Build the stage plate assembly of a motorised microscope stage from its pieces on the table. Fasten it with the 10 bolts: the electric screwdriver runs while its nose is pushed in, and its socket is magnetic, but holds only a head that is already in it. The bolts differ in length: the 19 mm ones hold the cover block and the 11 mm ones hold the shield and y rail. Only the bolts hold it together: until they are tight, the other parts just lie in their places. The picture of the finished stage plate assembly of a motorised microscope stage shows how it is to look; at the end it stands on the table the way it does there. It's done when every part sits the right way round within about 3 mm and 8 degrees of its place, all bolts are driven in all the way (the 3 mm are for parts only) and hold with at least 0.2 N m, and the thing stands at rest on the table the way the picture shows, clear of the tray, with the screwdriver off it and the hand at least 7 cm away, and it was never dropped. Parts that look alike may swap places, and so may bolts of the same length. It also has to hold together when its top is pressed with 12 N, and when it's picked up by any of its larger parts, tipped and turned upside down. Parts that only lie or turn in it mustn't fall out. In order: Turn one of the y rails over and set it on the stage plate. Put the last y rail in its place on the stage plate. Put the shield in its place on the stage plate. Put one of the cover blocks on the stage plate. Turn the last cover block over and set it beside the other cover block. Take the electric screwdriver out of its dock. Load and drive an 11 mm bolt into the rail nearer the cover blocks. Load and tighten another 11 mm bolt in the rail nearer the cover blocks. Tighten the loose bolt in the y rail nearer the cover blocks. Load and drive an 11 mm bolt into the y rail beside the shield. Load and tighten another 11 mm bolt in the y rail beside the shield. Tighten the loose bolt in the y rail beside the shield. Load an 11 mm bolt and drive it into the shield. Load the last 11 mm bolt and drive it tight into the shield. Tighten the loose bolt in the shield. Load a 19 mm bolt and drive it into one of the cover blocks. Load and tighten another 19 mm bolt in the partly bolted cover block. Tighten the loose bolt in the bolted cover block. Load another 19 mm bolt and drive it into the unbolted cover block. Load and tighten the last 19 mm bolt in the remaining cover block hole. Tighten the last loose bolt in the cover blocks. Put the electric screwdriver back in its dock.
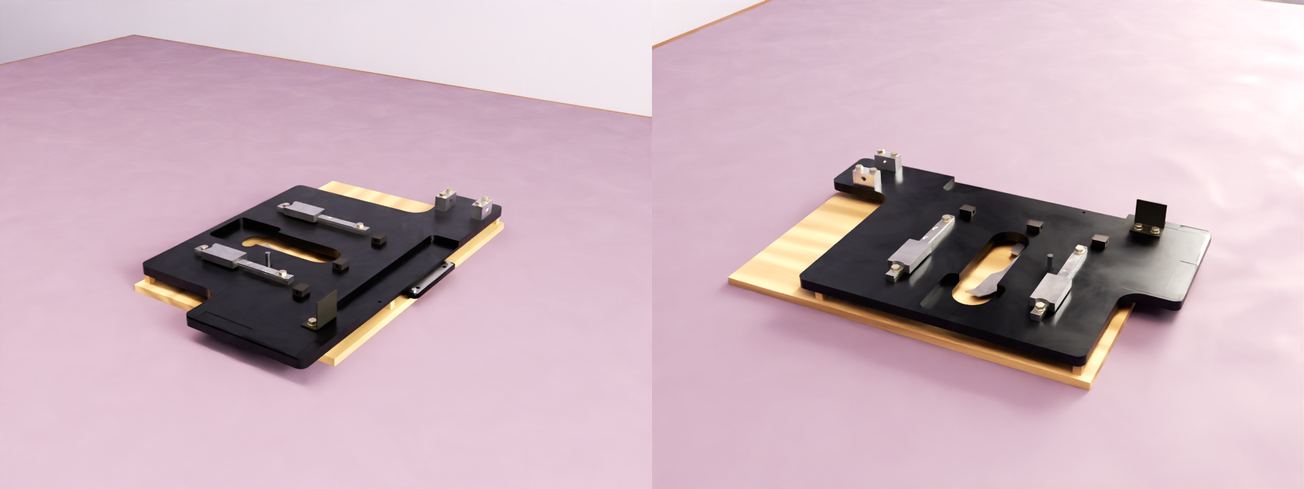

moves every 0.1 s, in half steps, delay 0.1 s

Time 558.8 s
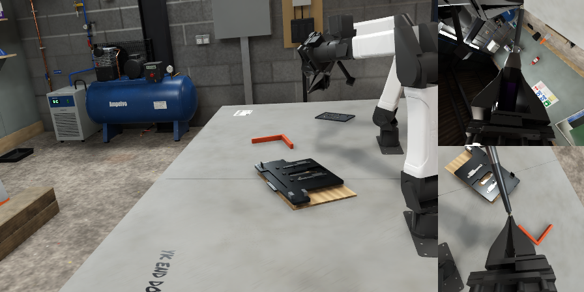C519 R566581609448570450418476552002 L564551587447509584438563454031

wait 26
R502494493494500502500 L495442504523498501500
R499494498496504499500 L498432501525498501500
R498494501495504497500 L500428500
L500426500525500501500
R498494501
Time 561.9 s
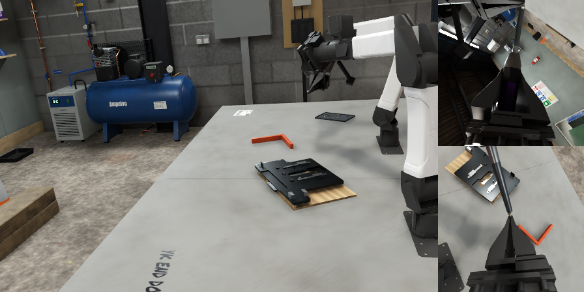C519 R566581609448570451418476552002 L564551587447509584438564454031

L499428498
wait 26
R498492501496502499500
R498488501494502502500
hold
R498488501
hold
hold
hold
R498488501494502502500
hold
hold
hold
hold
hold
hold
hold
hold
hold
hold
hold
hold
hold
hold
hold
hold
hold
hold
hold
hold
hold
hold
hold
hold
R499486496493500504500 L499428498524500503500
R500480492493498506500 L499428498525500505500
R501476489492496507500
